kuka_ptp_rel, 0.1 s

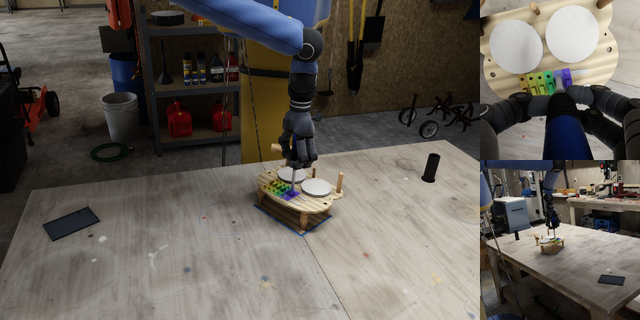R joints 84 -3 -112 93 -70 -11 144, 613 217 192, 6 -2 -100, 74 67 3, 9, tips 0 -18 157, 15 15 159, -15 13 159. Torso joints 941. Base. Camera 1640 344 793, -83 -24 -50, -28 96 0

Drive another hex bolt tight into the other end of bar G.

GRIP(0.5)
